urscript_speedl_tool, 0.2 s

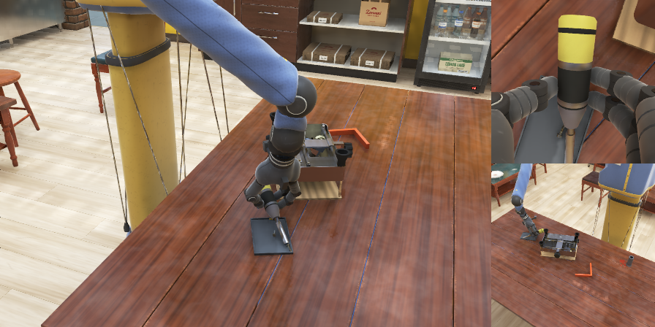R 68 692 1049, -10 91 39, 95 -3 31, 31, tips 0 -27 176, 15 27 178, -15 27 178. Base. Camera 757, 0 48 87, 100 -1 0

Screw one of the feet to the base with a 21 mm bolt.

speedl(in_tool([0.001, -0.006, 0.002, -0.64, 0.01, -0.02]), a=5)
rq_move(228)
set_thumb([0.000, 0.000, 0.000])
set_index([0.000, 0.000, 0.000])
set_middle([0.000, 0.000, 0.000])
set_base([0.000, 0.000, 0.00])
